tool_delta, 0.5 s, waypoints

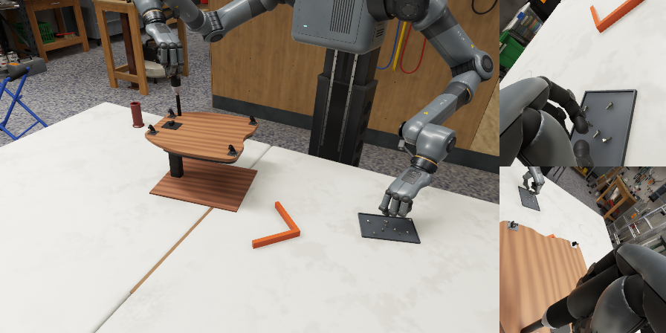R -218 323 1011, -1 99 -12, 60 -9 -80, 10, tips 11 30 122, 25 64 126, 6 51 121, -14 43 56. L 404 606 726, 4 100 -8, 80 1 61, 0, tips 17 -35 107, 25 -58 109, 6 -44 75, -13 -40 67. Base. Camera 1406, 1 54 84, 100 -2 0

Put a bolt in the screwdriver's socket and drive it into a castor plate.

R502497517501503500490t508515497i499487496m500500500r500500500 L501497501500500500500t500500500i500501500m500500500r500500500 B500500500
